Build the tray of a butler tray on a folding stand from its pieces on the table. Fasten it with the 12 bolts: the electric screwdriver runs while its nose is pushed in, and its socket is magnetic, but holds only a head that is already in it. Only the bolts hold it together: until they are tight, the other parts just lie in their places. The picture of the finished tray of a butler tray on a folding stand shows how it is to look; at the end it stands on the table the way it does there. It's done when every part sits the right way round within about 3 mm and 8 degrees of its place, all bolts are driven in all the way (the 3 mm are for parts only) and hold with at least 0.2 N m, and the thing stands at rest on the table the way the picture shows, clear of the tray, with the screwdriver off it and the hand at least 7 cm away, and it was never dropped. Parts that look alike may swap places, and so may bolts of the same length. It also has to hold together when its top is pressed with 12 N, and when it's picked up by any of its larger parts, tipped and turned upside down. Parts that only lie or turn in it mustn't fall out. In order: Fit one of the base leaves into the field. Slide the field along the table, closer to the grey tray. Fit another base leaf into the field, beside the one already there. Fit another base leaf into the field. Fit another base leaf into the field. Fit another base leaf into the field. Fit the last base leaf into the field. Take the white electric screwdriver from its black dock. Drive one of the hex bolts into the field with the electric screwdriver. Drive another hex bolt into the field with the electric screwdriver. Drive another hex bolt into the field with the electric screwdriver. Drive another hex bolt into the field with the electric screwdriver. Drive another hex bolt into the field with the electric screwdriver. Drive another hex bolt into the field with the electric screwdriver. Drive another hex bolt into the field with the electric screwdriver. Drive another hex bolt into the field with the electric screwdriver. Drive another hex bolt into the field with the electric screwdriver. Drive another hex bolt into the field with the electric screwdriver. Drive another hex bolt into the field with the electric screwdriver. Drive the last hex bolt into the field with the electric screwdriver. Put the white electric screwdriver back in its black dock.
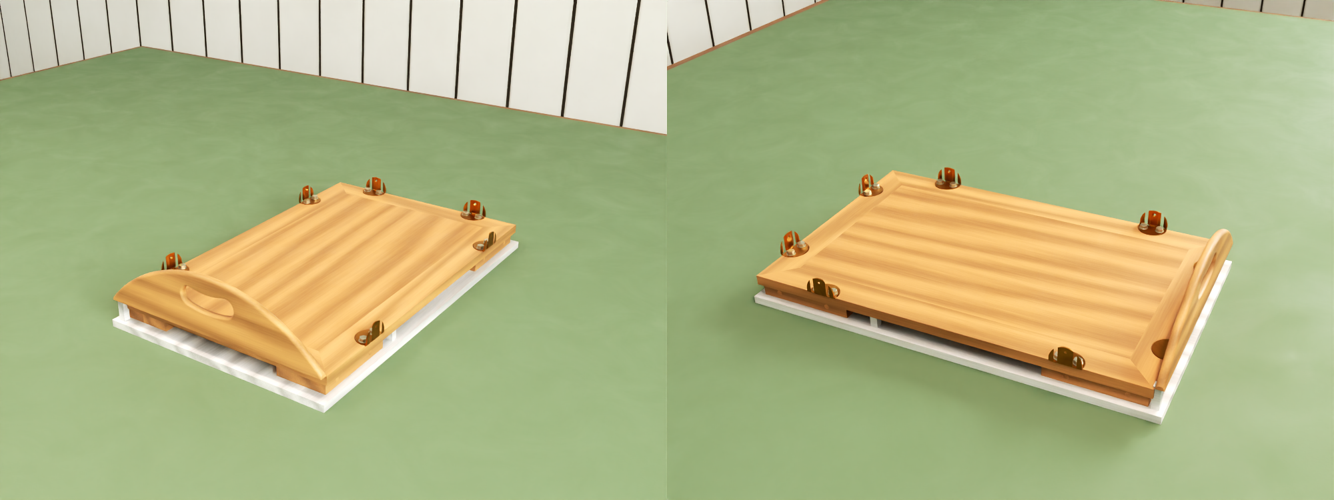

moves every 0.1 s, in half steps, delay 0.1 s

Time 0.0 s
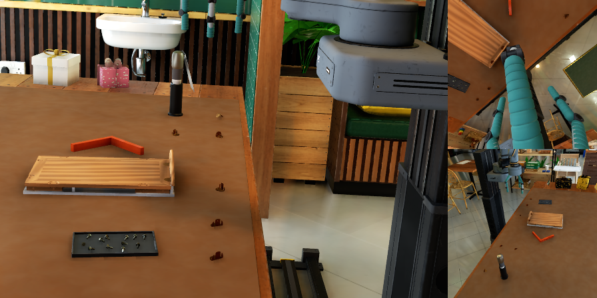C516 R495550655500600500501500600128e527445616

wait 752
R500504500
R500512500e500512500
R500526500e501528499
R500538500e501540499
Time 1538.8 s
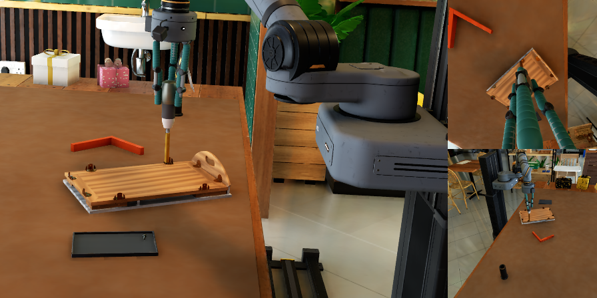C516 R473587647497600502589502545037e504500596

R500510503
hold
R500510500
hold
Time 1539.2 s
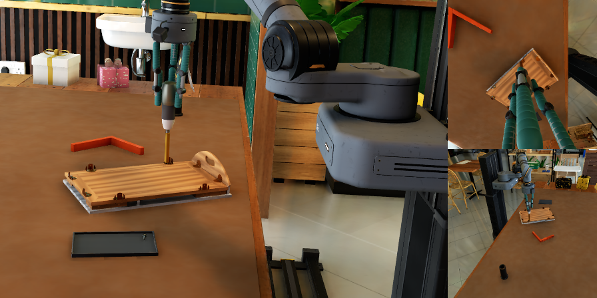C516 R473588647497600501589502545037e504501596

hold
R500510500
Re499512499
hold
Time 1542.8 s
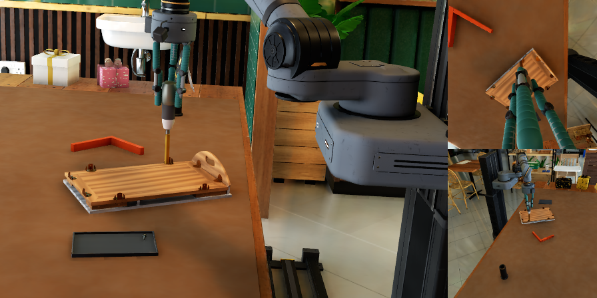C516 R473587647497600502589502546037e504501595

R500494500500494500500
R500494500500500500500
R500494500500504500500
R500494500
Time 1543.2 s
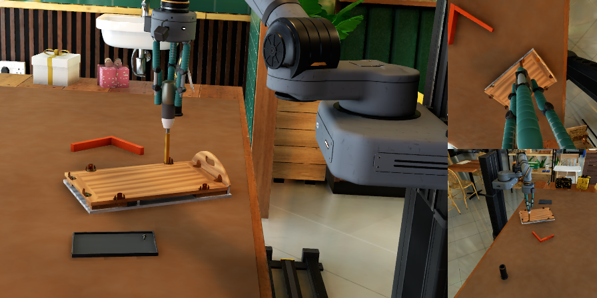C516 R473587647497600502587501548037e503501595

R500494500500498500500
hold
hold
hold
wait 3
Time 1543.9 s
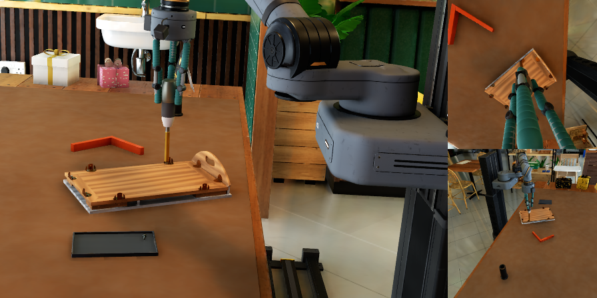C516 R473586647497600502587501549037e503501595

hold
R500496500
R500490500
R501482501
R504474504
R505474506
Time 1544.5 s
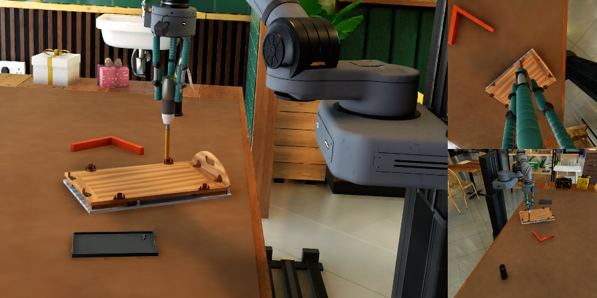C516 R473584647497600502587501549037e504500595

R504478507
R503486506
R500492503
hold
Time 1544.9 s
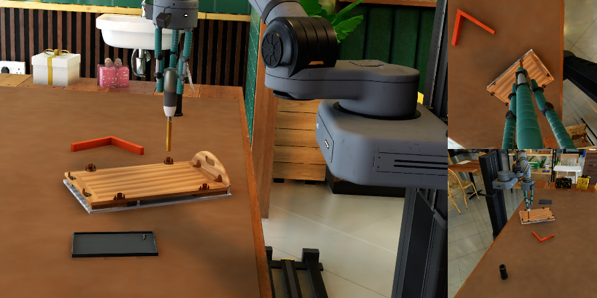C516 R473580648497600502587501549037e504498596

hold
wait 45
R501498499
R500498489
R499496476500498500500
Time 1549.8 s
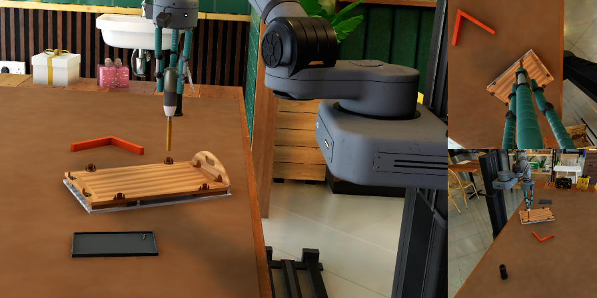C516 R473580648497600502587501549037e504498596

R499494455500496500500
R498494436500494500500
R500492418500492500500
R500490404500490500500
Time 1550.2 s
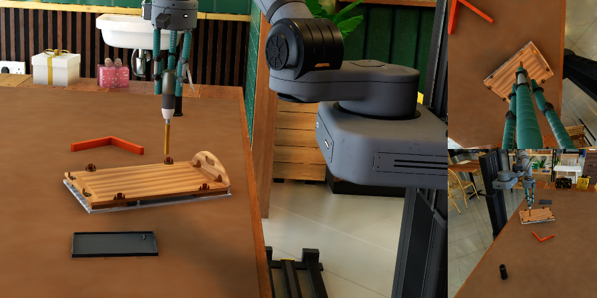C516 R473579637497600502586502552037e506495588

R499490397499490499500
R496492397499490499500
R495492398499488499500e518482426
R498492398499490499500
